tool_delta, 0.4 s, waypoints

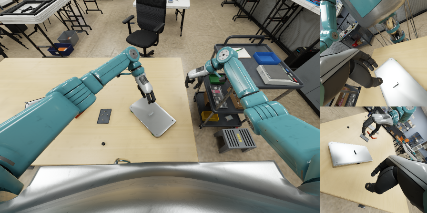R 180 484 442, 0 100 0, -97 0 23, 15, tips 16 26 124, 16 67 125, 6 44 74. L -70 490 360, 3 100 -3, -68 4 73, 34, tips 15 -22 125, 24 -71 126, 6 -71 125. Base. Head -1 58. Camera 1458, 0 85 53, 100 0 0

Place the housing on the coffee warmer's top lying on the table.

R500501589500500500499t500500500i500500500m500500500 L498503607500500500501t500500500i500500500m500500500
